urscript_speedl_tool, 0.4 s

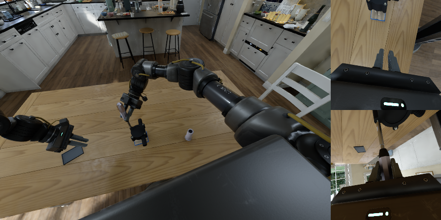R -222 495 347, -42 63 -65, 84 0 -54, 28. L -396 522 212, 48 87 10, 20 0 -98, 14. Base. Camera 1491, 0 78 62, 100 0 0

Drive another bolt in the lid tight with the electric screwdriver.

speedl(in_tool([0.008, 0.000, 0.006, 0.01, -0.02, 0.00]), a=5) # right
rq_move(255) # right
speedl(in_tool([0.000, 0.000, 0.000, 0.00, 0.00, 0.00]), a=5) # left
rq_move(222) # left
set_base([0.000, 0.000, 0.000])
